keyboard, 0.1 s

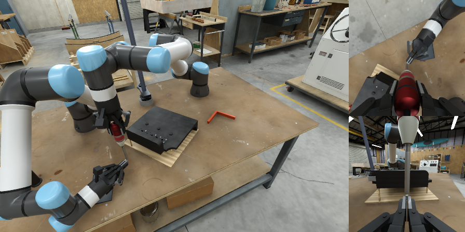R -258 635 459, 59 0 81, 81 0 -59, 2. L -240 437 478, -1 100 0, -100 -1 2, 37. Camera 724, -3 63 78, 100 5 0

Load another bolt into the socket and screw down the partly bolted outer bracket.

R> x2 L> x10
